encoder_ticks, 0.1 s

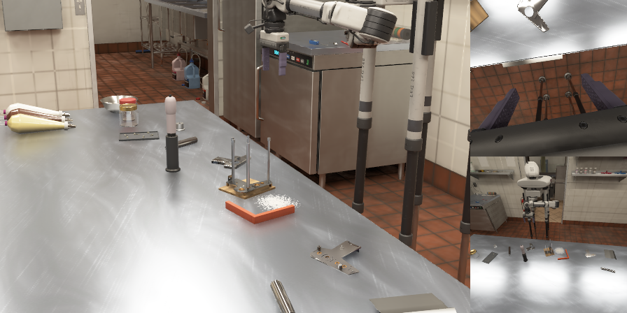R joints -70 98 72 131 72 98 111, 578 17 296, 0 0 -100, 8 -100 0, 99. Torso joints 677. Base. Camera 1417 1902 648, -33 -89 -30, -94 35 -1
1253,3162,2866,3543,2865,3164,3313,99,677,0,0,2048

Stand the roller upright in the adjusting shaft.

1231,3153,2902,3481,2904,3160,3300,95,677,0,0,2048
